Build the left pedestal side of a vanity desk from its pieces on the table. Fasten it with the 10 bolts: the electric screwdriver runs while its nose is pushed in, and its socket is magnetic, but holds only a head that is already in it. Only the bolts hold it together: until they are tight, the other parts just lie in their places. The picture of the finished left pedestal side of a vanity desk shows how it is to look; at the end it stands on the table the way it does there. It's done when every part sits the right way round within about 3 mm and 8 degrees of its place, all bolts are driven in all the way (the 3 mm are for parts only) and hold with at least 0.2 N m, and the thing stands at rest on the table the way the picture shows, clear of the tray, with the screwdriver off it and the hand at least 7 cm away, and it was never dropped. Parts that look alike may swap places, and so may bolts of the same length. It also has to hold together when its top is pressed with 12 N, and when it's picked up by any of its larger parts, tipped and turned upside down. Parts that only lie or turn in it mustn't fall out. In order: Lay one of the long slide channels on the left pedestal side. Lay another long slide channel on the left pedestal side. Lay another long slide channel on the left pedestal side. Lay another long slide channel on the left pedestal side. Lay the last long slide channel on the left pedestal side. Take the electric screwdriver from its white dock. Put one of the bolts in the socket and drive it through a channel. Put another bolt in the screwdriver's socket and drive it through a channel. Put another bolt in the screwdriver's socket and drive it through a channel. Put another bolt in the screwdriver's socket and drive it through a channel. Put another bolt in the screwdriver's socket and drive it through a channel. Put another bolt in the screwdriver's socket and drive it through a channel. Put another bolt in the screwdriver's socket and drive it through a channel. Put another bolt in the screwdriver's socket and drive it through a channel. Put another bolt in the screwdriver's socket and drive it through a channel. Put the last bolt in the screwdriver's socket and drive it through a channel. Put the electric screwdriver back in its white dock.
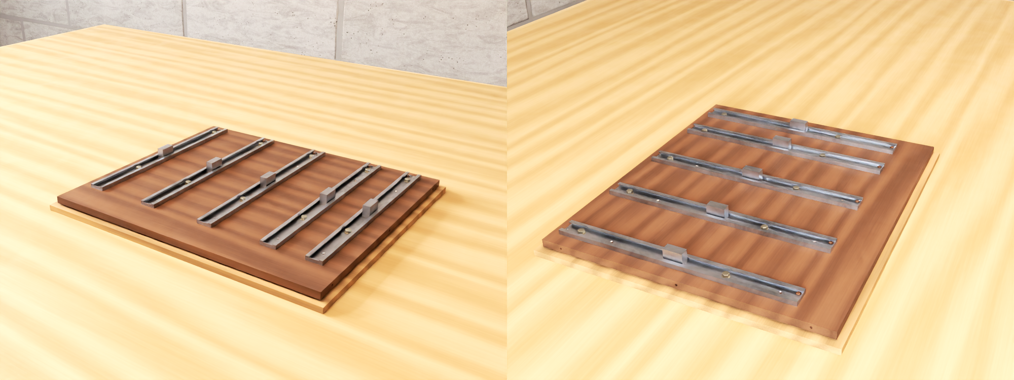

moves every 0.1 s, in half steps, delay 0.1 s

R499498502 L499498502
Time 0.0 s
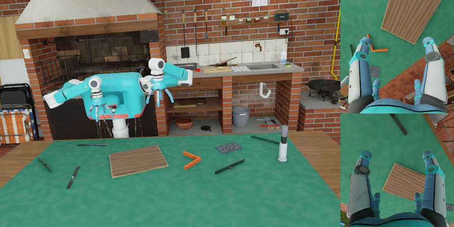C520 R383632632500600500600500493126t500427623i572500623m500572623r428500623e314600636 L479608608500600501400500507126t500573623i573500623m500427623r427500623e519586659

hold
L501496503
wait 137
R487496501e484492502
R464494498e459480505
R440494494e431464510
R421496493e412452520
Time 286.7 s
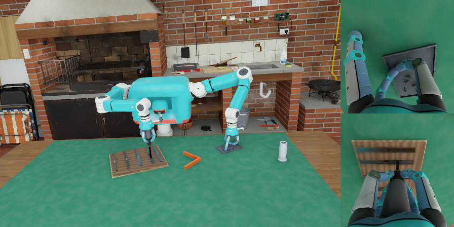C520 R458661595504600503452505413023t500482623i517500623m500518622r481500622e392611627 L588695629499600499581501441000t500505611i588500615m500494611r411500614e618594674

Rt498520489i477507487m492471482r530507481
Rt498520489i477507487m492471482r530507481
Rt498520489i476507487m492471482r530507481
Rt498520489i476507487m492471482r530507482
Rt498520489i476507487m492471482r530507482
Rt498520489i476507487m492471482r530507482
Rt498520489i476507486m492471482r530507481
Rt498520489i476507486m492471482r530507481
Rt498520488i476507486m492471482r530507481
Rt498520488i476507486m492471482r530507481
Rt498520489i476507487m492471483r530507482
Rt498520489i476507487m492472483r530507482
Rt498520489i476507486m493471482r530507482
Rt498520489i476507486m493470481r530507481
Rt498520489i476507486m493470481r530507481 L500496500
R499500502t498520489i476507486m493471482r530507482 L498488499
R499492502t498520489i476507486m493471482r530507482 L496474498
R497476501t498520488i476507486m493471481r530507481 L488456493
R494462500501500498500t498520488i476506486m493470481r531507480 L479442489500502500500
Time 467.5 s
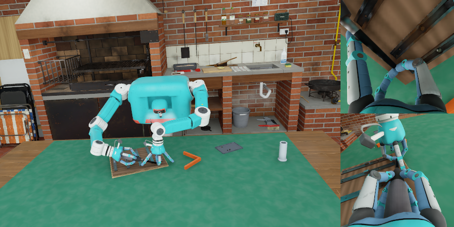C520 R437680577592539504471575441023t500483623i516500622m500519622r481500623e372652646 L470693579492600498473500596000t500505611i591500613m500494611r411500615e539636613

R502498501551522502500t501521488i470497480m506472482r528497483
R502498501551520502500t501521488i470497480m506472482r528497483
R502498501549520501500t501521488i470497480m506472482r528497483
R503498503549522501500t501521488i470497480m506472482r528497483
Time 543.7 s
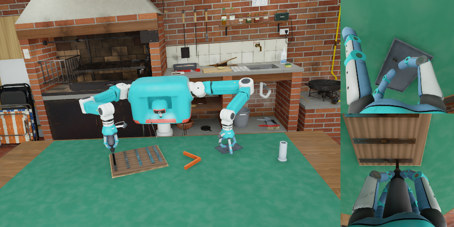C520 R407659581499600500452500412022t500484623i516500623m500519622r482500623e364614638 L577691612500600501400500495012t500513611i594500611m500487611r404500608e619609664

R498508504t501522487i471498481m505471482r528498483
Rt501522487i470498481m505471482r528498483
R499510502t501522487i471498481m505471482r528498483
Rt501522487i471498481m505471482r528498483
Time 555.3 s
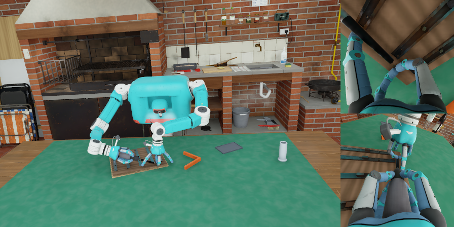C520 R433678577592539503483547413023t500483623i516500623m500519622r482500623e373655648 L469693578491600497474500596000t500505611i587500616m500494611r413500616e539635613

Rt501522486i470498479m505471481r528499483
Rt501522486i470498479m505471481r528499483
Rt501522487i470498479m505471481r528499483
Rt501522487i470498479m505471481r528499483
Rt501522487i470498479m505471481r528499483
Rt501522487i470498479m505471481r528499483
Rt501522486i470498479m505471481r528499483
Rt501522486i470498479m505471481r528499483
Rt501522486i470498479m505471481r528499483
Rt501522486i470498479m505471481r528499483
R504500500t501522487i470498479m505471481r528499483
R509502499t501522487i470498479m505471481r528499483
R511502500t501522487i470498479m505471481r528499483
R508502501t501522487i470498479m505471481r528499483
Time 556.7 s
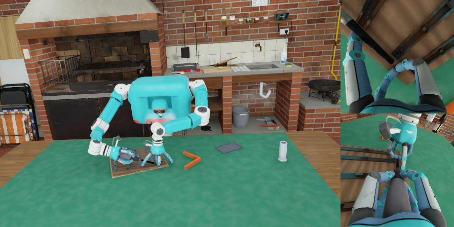C520 R434679577592539503484547413023t500483623i516500623m500519622r482500623e374655647 L469693578491600497474500596000t500505611i587500616m500494611r413500616e539635613

R508502501t501522487i470498480m505471482r528499483 L501496503
R506500500t501522487i470498480m505471482r528499483
R506498502t501522487i470498480m505471481r528499483
R506496502t501522487i470498480m505471481r528499482
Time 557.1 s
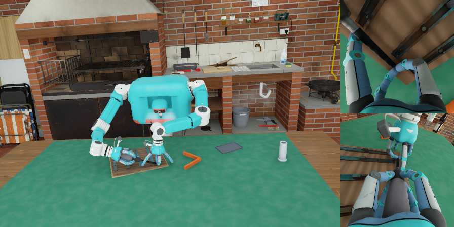C520 R436680577592538503484547413023t500483623i516500623m500519622r481500623e375656647 L469693578491600497474500597000t500505611i587500616m500494611r413500616e539635613

R504498500t501522487i470498480m505471481r528499482 L499498502
R501498498504502502500t501522487i470498480m505471481r528499482 L500496500
R501496498517506501500t501522487i470498480m505471481r528499482
R501496498530512502500t501522487i470498480m505471481r528499482e498490495
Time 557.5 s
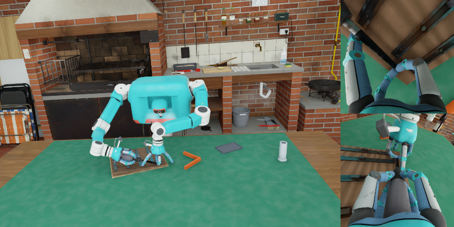C520 R437680577592538503483547413023t500483623i516500623m500519622r481500623e375656647 L470693578491600497474500596000t500505611i587500616m500494611r413500616e539635613

R502496501540518502500t501522487i470498480m505471481r528499482
R501498503547520502500t501522487i470498480m505471481r528499482
R501496503549520501500t501522487i470498480m505470481r528499482 L498500504
R502496501551520502500t501522487i470498480m505470481r528499482
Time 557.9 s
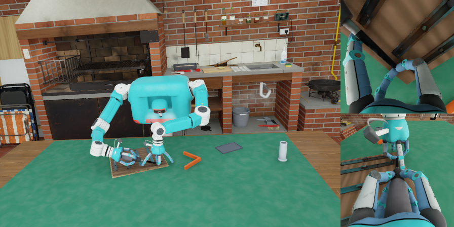C520 R437680576592538504474570433023t500484623i516500623m500519622r482500623e375654646 L470692578491600497474500596000t500505611i587500616m500494611r413500616e539635613

R502498501551522502500t501522487i470498480m505470481r528499483
R501496503551522502500t501522487i470498480m505470481r528499483 L499498502
R501496503551522502500t501521487i470498480m505470481r528499483 Lt500499500
R501496503551522502500t501521487i470498480m505470481r528499483 L499496502
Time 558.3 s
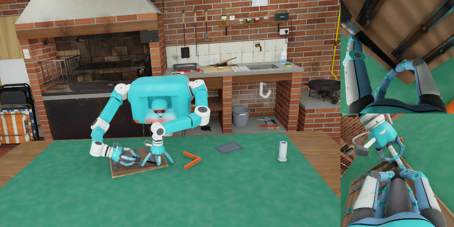C520 R437680576593537504465589469023t500484623i516500623m500519622r482500623e375654646 L469693578491600497474500597000t500505610i587500616m500494611r413500616e539635613

R503498503551520502500t501521487i470498480m505470481r528499483 L499498502m500504497
R503498503549520501500t501522487i470499479m505470481r528499483e494492498
R503496503547520502500t501521487i470499479m505470480
R503496503542518502500t501521488i470499480m505470481 L499496502
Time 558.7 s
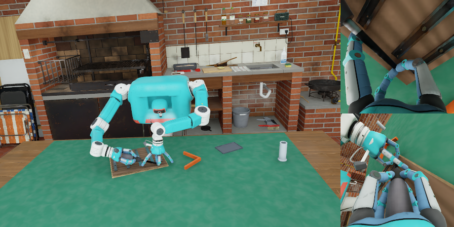C520 R437680577593537504463592511023t500484622i516500623m500519622r482500623e374653646 L469692578491600497474500596000t500505611i587500616m500493611r413500616e539635613

R503496503536514502500t501521487i470499480m505470481
R503496503522508500500t501521488i470499480m505470481 L499498502
R502496505489496500500t501521488i470499480m505470481
R501496507459484500500t501521488i470499480m505470481
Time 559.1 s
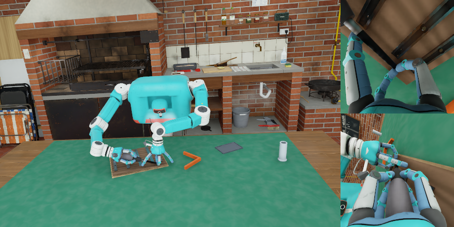C520 R437680577593537504465586538023t500484622i516500623m500519622r482500623e373652646 L469692578491600497474500596000t500505611i587500616m500493611r413500616e539635613

R502494505438476498500t501521488i470499480m505470481
R503494503429470499500t501521487i470499480m505470481
R503496503426470500500t501522487i470499480m505470481
R504496502427470498500t501522487i470499480m505470481
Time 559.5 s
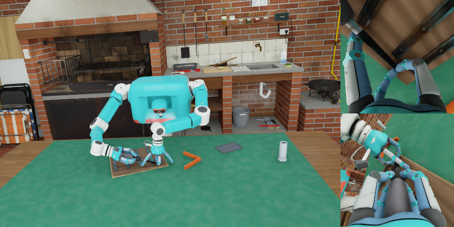C520 R437680578593537503463593495023t500483623i516500623m500519622r482500623e373654647 L469692578491600497474500597000t500505611i587500616m500493611r413500616e539635613

R502496501427468498500t501522487i470499480m505470480
R502494501427470498500t501521487i470499480m505470480
R504494502429472499500t501521487i470499480m505470480
R502496501438474498500t501522487i470499480m505470481e500500500
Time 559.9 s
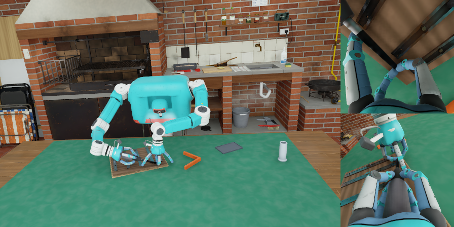C520 R437679578592538503471575441023t500483623i516500623m500519622r482500623e374655647 L469692578491600497474500597000t500505611i587500616m500494611r413500616e539635613

R500496500452480500500t501522487i470499480m505470481
R494494500470488500500t501522487i470499480m505470481
R490490498485494500500t501521487i470499479m505470480
R486492498t501522487i469499479m505470481
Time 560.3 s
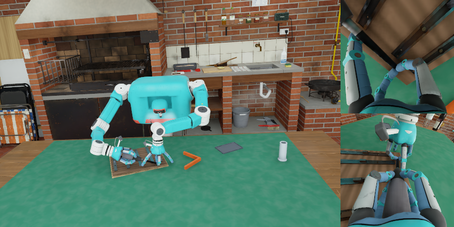C520 R437679577592539503482549414023t500483623i516500623m500519622r482500623e374655647 L469692578491600497474500597000t500505611i587500616m500494611r413500616e539635612

R482492497t501522487i469499479m505470481
R482492497t501522487i470499479m505470481 Lt500498498m500502499
Rt501522487i470499479m505470481r528500482
R497494501t501522487i470499479m505470481 Lt500499499
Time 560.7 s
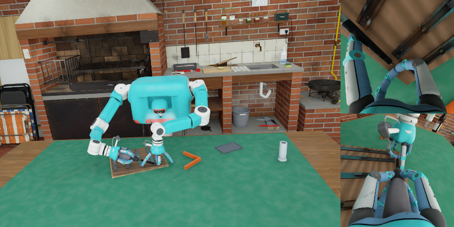C520 R433678576592539503483547413023t500483623i516500623m500519622r482500623e373654647 L469693578491600497474500597000t500505611i587500616m500495610r413500616e539635613

R499496502t501522487i469499479m505470481
Rt501522487i469499479m505470481
Rt501522487i470499479m505470481 Lt500499499
Rt501522487i470499480m505470481
Rt501522487i470499479m505470481
Rt501522487i469499479m505470481
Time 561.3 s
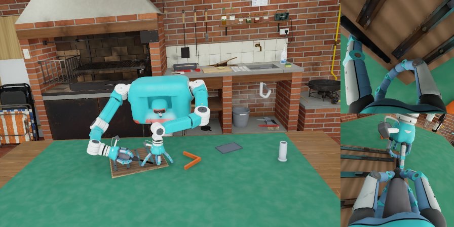C520 R433678576592539503483547413023t500483623i516500623m500519622r482500623e373654647 L469693578491600497474500597000t500505610i587500616m500495610r413500616e539635613

Rt501522487i469499479m505470481
Rt501522487i470499479m505470481
Rt501522487i470499480m505470481
Rt501522487i470499479m505470481
Rt501522487i469499479m505470481
Rt501522487i469499479m505470481
Rt501522487i470499479m505470481
Rt501522487i470499480m505470481
Rt501522487i470499479m505470481
Rt501522487i469499479m505470480
Rt501522487i469499479m505470480
Rt501522487i470499479m505470481
Rt501522487i470499479m505470481
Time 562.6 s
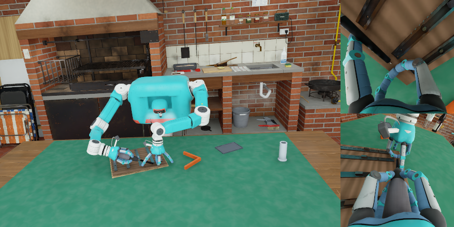C520 R433678576592539503483547413023t500483623i516500623m500519622r482500623e373654647 L469693578491600497474500596000t500505610i587500616m500495610r413500616e539635613

Rt501522487i470499479m505470481
Rt501522487i469499479m505470480
Rt501522487i469499479m505470480
Rt501522487i470499479m505470481
Rt501522487i470499479m505470481
Rt501522487i470499479m505470481
Rt501522487i469499479m505470480
Rt501522487i469499479m505470480
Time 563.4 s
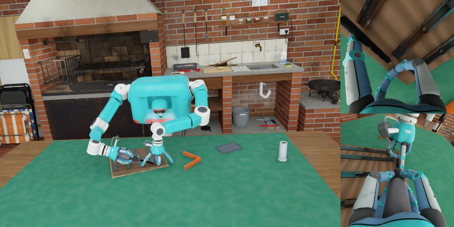C520 R433678576592539503483547413023t500483623i516500623m500519622r482500623e373654647 L469693578491600497474500596000t500505610i587500616m500495610r413500616e539635613

R499494502t501522487i470499479m505470481
R490484502t501522487i470499479m505470480 L502488501t500501500i502500499m500499500r498500499
R480472500t501522487i470499479m505470480 L504474502t500505501i506500495m500495501r493500495
R469460502499500502500t501522487i469499479m505470481 L512458503t500507501i509500493m500492502r491500493e512490496
R462450508499500508500t501522487i469499479m505470481 L523448507t500505500m500495501
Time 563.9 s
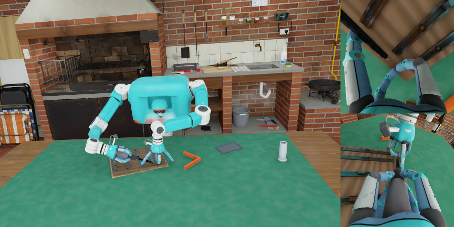C520 R430675576592539503483547413023t500483623i516500623m500519622r482500623e372653647 L470689578491600497474500597001t500507611i590500614m500493610r410500613e540634612

R458444524500500522500t501522487i470499479m505470480 L543446511501498498500t500510500m500489501
R454444542500500537500t501522487i470499479m505470480 L559450514501496498500t500517500m500483500
R449446559498500551500t501522487i469499479m505470481 L577464517503494499500t500521503m500476505
R447444569499498560500t501522487i469499479m505470481 L594478520503492499500t500519506m500480506
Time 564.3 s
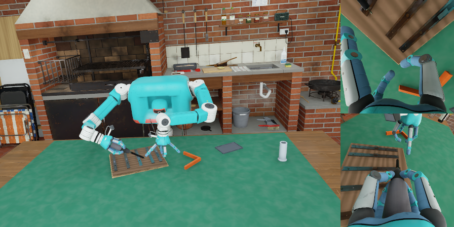C520 R420665582582557503474542413023t500483623i516500623m500519622r482500623e361647650 L480679580492600497472500596028t500521611i596500609m500480611r404500609e549630611

R448446574500498563500t501522487i469499479m505470481 L600486524501490498500
R449446576499500565500t501522487i469499479m505470480 L603490528501490498500
R447444575497500564500t501522487i470499479m505470480 L602490530503492499500
R450446572498500562500t501522487i469499479m505470480 L600488531503492499500
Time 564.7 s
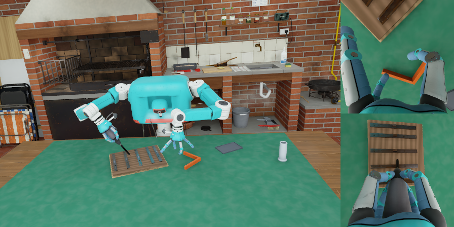C520 R408655598546589502458524413023t500483623i516500623m500519622r482500623e347631656 L502676585493600497465500594059t500537617i596500609m500464617r404500609e569629615

R455454566500500558500t501522487i469499479m505470481e482424508 L600486526501490498500
R462468556500500552500t501522487i469499479m505470481e486422507 L597486521501490498500
R472488542501498539500t501522487i470499479m505470481e490438509 L602486521502490496500
R482506527501498524500t501522487i470499479m505470480e494462508 L603488523503490497500
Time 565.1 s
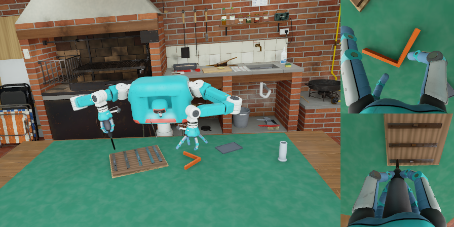C520 R397647611507600501451504413023t500483623i516500623m500519622r482500623e342614658 L524674590494600498459500591059t500537617i596500609m500464617r404500609e589626625

R492512514500500511500t501522487i470499479m505470480 L602484525503490499500e573474565
R498514506t501522487i470499479m505470480e499502502 L601484529501492498500
Rt501522487i470499479m505470480 L601482527501492498500
Rt501522487i470499479m505470480 L603480523501490498500
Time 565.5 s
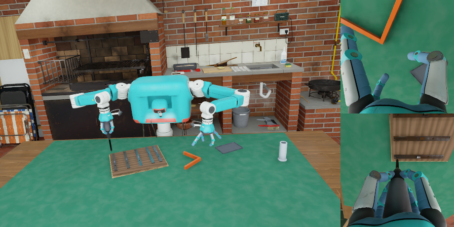C520 R395651613499600501451501413023t500483623i516500623m500519622r482500623e342611659 L546671596495600498453499588060t500537617i596500609m500464617r404500609e605620639

Rt501522487i470499479m505470480 L604486526503490499500
R502496501t501522487i470499479m505470480 L605484524501490498500
Rt501522487i470499479m505470480 L605486524501490498500
R501494503499500502500t501522487i470499479m505470480 L601486527502490496500
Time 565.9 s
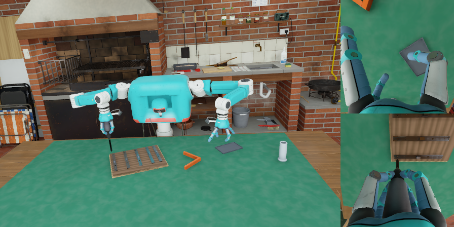C520 R396651613500600501451501413023t500483623i516500623m500519622r482500623e342611660 L569669601497600499446499584060t500537617i596500609m500464617r404500609e615608656

Rt501522487i470499479m505470480 L601484527502490496500
Rt501522487i470499479m505470481 L600484526501492498500
Rt501522487i470499479m505470480 L601486527501492498500
Rt501522487i470499479m505470480 L603486528501490498500
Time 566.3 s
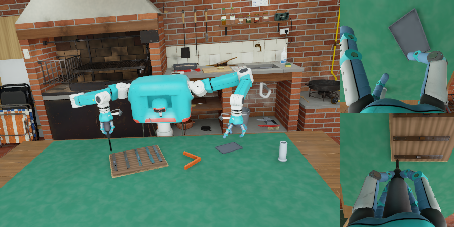C520 R396651614499600501451501413023t500483623i516500623m500519622r482500623e342610659 L591666606498600499441499580060t500537617i596500609m500464617r404500609e618594670

Rt501522487i470499479m505470480 L606484527501490498500
Rt501522487i470499479m505470480 L601484527501490498500
Rt501522487i470499479m505470481 L594486524501490498500e491480522
Rt501522487i470499479m505470481 L584490518501492498500
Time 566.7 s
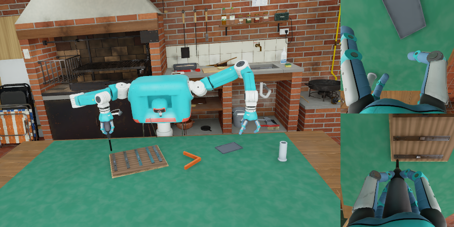C520 R396651614499600501451501413023t500483623i516500623m500519622r482500623e342610659 L613664612499600500434500576060t500537617i596500609m500464617r404500609e616583678

Rt501522487i470499479m505470480 L564494514501494498500
Rt501522487i470499479m505470480 L543496511
R499496502t501522487i470499479m505470480 L521498507
Rt501522487i470499479m505470480
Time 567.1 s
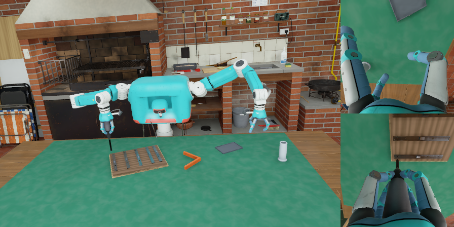C520 R396651614499600501451500413023t500483623i516500623m500519622r482500623e342611659 L625663614500600500432500573060t500537617i596500609m500464617r404500609e615582680

Rt501522487i470499479m505470480
Rt501522487i470499479m505470480 L499496502
Rt501522487i470499479m505470480
Rt501522487i470499479m505470480
Rt501522487i470499479m505470480
Rt501522487i470499479m505470480
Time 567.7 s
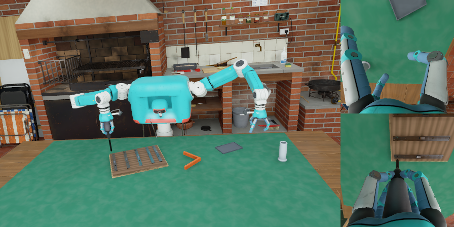C520 R396651614499600501451501413023t500483623i516500623m500519622r482500623e342611659 L625663614500600500432500573060t500537617i596500609m500464617r404500609e615582680

Rt501522487i470499479m505470480
Rt501522487i470499479m505470480
Rt501522487i470499479m505470480
Rt501522487i470499479m505470480
Rt501522487i470499479m505470480
Rt501522487i470499479m505470480
Rt501522487i470499479m505470480
Rt501522487i470499479m505470480
Rt501522487i470499479m505470480
R501496503t501522487i470499479m505470480
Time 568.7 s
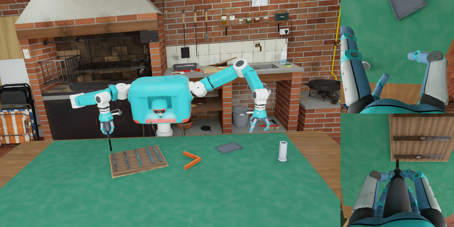C520 R396651614499600501451501413023t500483623i516500623m500519622r482500623e342611659 L625663614500600500432500573060t500537617i596500609m500464617r404500609e615582680

R505506504t501522487i470499479m505470480
R508516506t501522487i470499479m505470480
R508516506t501522487i470499479m505470480
R505512504t501522487i470499479m505470480
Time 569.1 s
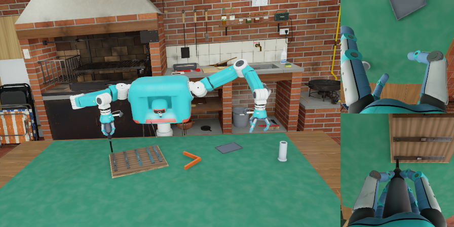C520 R397654614499600501451500413023t500483623i516500623m500519622r482500623e342612659 L625663614500600500432500573060t500537617i596500609m500464617r404500609e615582680

R502506501t501522487i470499479m505470480
Rt501522487i470499479m505470480
Rt501522487i470499479m505470480
Rt501522487i470499479m505470480
Rt501522487i470499479m505470480
Rt501522487i470499479m505470480
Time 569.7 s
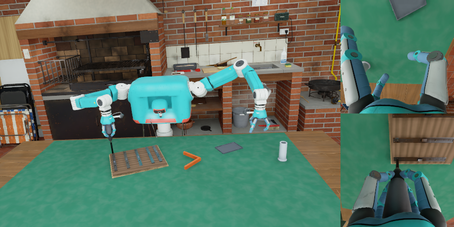C520 R397656614499600501451501413023t500483623i516500623m500519622r482500623e342614659 L625663614500600500432500573060t500537617i596500609m500464617r404500609e615582680

Rt501522487i470499479m505470480
R501500503t501522487i470499479m505470480
R502508501t501522487i470499479m505470480
R502514501t501522487i470499479m505470480
R501516503t501521487i470499480m505470481
Rt501521487i471499480m505470481
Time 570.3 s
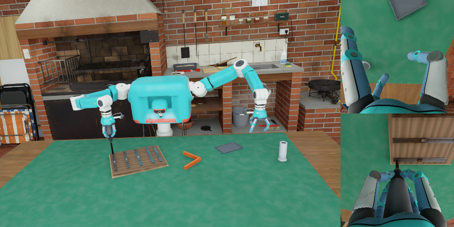C520 R397657614499600501451500413022t500483623i516500623m500519622r482500623e342614659 L625663614500600500432500573060t500537617i596500609m500464617r404500609e615582680

Rt501521487i471499480m505470481
R498508504t501521487i471499481m505470481
Rt501521487i471499481m505470481r528500483
R498506504t501521487i471499481m505470481
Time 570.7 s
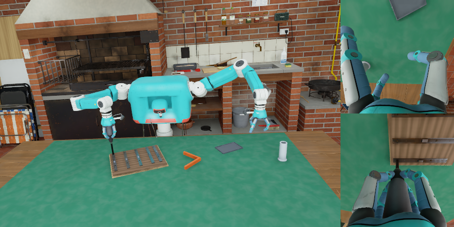C520 R398659614499600501451500413023t500483623i516500623m500519622r482500623e342615659 L625663614500600500432500573060t500537617i596500609m500464617r404500609e615582680

R497508503t501521487i471499481m505470481
Rt501521487i471499481m505470481
Rt501521487i471499481m505470481
Rt501521487i471499481m505470481
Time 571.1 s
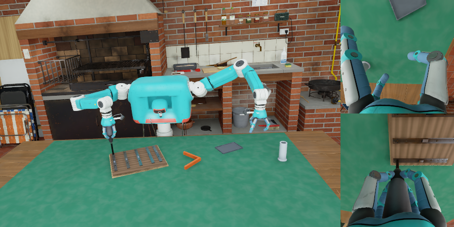C520 R397659614499600501451500413023t500483623i516500623m500519622r482500623e342615659 L625663614500600500432500573060t500537617i596500609m500464617r404500609e615582680

Rt501521487i471499481m505470481
Rt501521487i471499481m505470481
Rt501521487i471499481m505470481
Rt501521487i471499481m505470481e502518501
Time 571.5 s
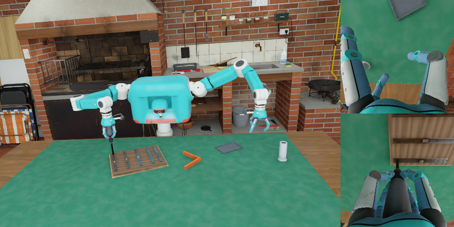C520 R397659614499600501451500413023t500483623i516500623m500519622r482500623e342615659 L625663614500600500432500573060t500537617i596500609m500464617r404500609e615582680

R499506502t501521487i471499481m505470481
R499508502t501521487i471499481m505470481
Rt501521487i471499481m505470481
Rt501521487i471499481m505470481
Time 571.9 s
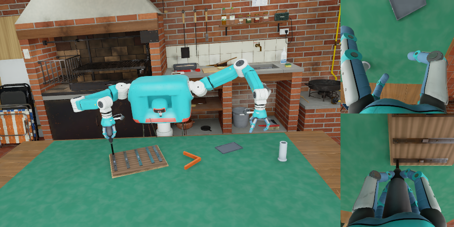C520 R397659614499600501451500413023t500483623i516500623m500519622r482500623e342617659 L625663614500600500432500573060t500537617i596500609m500464617r404500609e615581680

R499508502t501521487i471499481m505470481
Rt501521487i471499481m505470481
Rt501521487i471499481m505470481
Rt501521487i471499481m505470481
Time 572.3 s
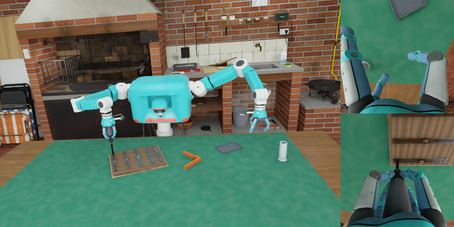C520 R398659614499600501451500413023t500483623i516500623m500519622r482500623e342617659 L625663614500600500432500573060t500537617i596500609m500464617r404500609e615581680

Rt501521487i471499481m505470481
R498508504t501521487i471499481m505470481
Rt501521487i471499481m505470481
Rt501521487i471499481m505470481
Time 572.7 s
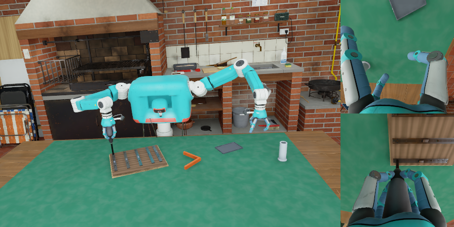C520 R398660614499600501451500413022t500483622i516500623m500519622r482500623e342617659 L625663614500600500432500573060t500537617i596500609m500464617r404500609e615581680

Rt501521487i471499481m505470481
R499508502t501521487i471499481m505470481
Rt501521487i471499481m505470481
Rt501521487i471499481m505470481
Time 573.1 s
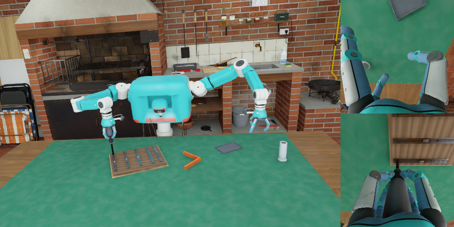C520 R397660614499600500451500413022t500483622i516500623m500519622r482500623e342617659 L625663614500600500432500573060t500537617i596500609m500464617r404500609e615581680

Rt501521488i471499481m505470481
R499508502t501521488i471499481m505470481
Rt501521488i471499481m505470481
Rt501521488i471499481m505470481
